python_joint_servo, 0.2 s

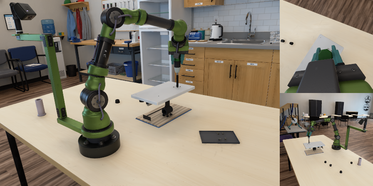R joints 16 16 -6 89 19 70 -93, 496 -74 1042, 49 36 -79, 59 -81 0, 36. Camera -481 -666 1258, 71 63 -32, 65 -76 -6
arm.servo_j([0.284, 0.272, -0.108, 1.560, 0.338, 1.217, -1.625])
arm.gripper.move(0.036)

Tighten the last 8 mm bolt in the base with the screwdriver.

arm.servo_j([0.285, 0.273, -0.107, 1.565, 0.344, 1.211, -1.628])
arm.gripper.move(0.026)
